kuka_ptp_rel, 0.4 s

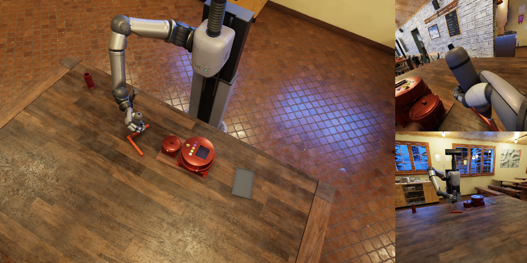R joints 121 39 10 102 75 -44 -90, 496 -99 146, -14 87 -48, 98 19 6, 0, tips 14 38 102, 17 46 104, 3 46 103, -10 45 101. Torso joints 758. Base. Camera 973 336 1168, -50 -17 -85, -48 87 10

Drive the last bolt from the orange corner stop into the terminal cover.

PTP_REL {A1 -0.26, A2 -0.12, A3 0.17, A4 -0.28, A5 0.03, A6 -0.02, A7 0.08}
